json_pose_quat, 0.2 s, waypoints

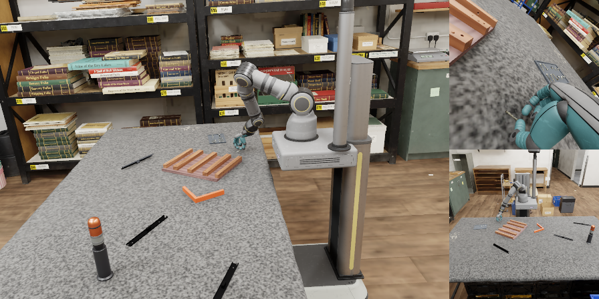R 322 -304 8, 8 7 -99, 63 -77 0, 3, tips 15 28 90, 15 51 91, 5 37 62. Base. Camera 391 1571 743, 0 -93 -36, -100 2 -6
{"arm": {"position": [0.322, -0.304, 0.008], "rotation": [0.020, -0.940, -0.336, -0.050], "gripper": 0.003, "thumb": [0.015, 0.028, 0.090], "index": [0.015, 0.051, 0.091], "middle": [0.005, 0.037, 0.062]}, "base": [0.000, 0.000, 0.000]}

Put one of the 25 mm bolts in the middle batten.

{"arm": {"position": [0.326, -0.300, 0.005], "gripper": 0.002, "thumb": [0.015, 0.029, 0.090], "index": [0.015, 0.050, 0.091]}}
